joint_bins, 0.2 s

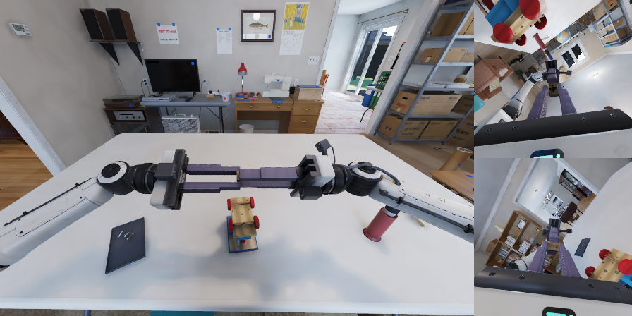R joints 64 56 -69 108 -17 41 -22, 433 -17 260, 0 100 0, 44 1 -90, 29. L joints 50 49 -50 109 143 -44 -96, 432 4 261, 0 -100 0, 90 0 44, 25. Torso joints 261. Base. Camera 159 0 491, 84 0 -54, 0 -100 0

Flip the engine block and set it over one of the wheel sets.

128 128 128 128 128 128 128 39 128 128 128 128 128 128 128 66 128 128 128 128
